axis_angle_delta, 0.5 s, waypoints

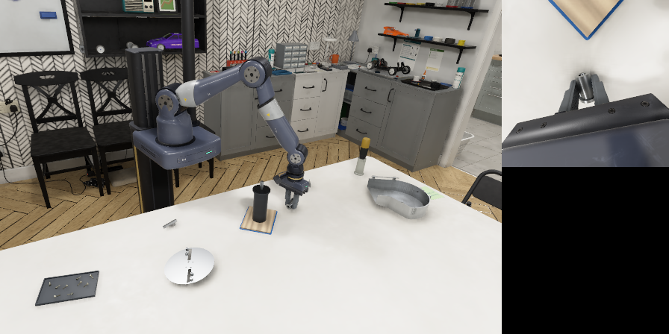R 509 257 18, 0 0 -100, -99 -10 0, 24. Base. Camera 1222 -655 776, -64 61 -46, 67 74 5

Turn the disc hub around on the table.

position: 0.0 0.0 0.0; rotation: 0.53 -0.85 0.00 0.4; gripper: 3.8
